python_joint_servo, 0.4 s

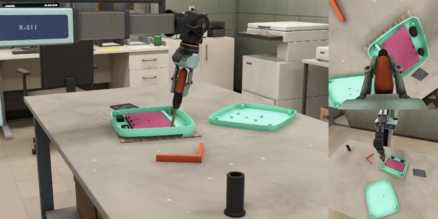R joints -12 88 147 147 9 -97 -32, 744 177 163, -18 13 -98, -68 70 22, 30. Torso joints 675. Base. Camera 56 -1239 473, 40 89 -23, 91 -41 -1
arm.servo_j([-0.203, 1.541, 0.147, 0.147, 0.151, -1.691, -0.562])
arm.gripper.move(0.030)
torso.move(0.675)
base.move(0.000, 0.000, 0.000)

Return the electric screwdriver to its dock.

arm.servo_j([-0.195, 1.525, 0.150, 0.150, 0.165, -1.688, -0.569])
arm.gripper.move(0.020)
torso.move(0.674)
